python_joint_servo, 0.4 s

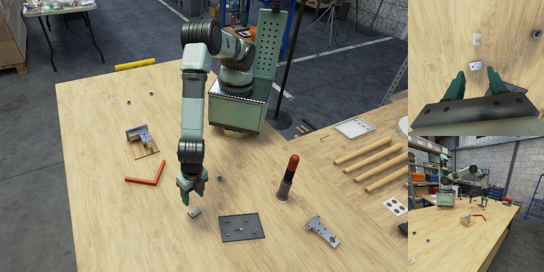R joints 11 56 15 91 -21 36 -42, 532 -37 91, 0 0 -100, -84 54 0, 51. Camera 1030 166 841, -71 -24 -66, -32 95 1
arm.servo_j([0.187, 0.971, 0.259, 1.596, -0.371, 0.627, -0.729])
arm.gripper.move(0.051)

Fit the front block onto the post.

arm.servo_j([0.140, 1.114, 0.232, 1.507, -0.393, 0.571, -0.714])
